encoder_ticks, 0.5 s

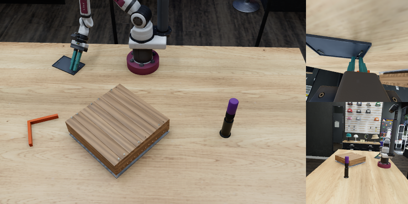R joints 107 48 126 76 52 -4, 65 -356 21, 65 -28 -71, 39 92 0, 11. Camera 1241 123 1080, -67 -4 -74, -5 100 -1
3270,2593,3477,2910,2640,1998,11

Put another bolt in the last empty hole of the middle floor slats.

3271,2601,3470,2903,2642,1997,0
